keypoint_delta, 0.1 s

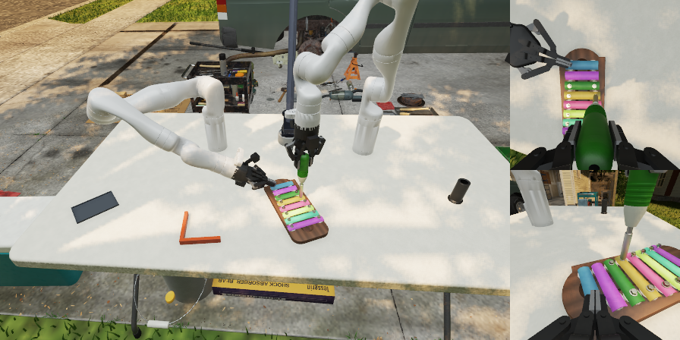R 30 746 857, 89 46 -1, -1 0 -100, 0. L 140 603 795, -1 100 0, 94 1 33, 36. Camera 790, -2 62 78, 100 3 0

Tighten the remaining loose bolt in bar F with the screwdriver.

R500504499499503500498503500 L502490494491499497509500504
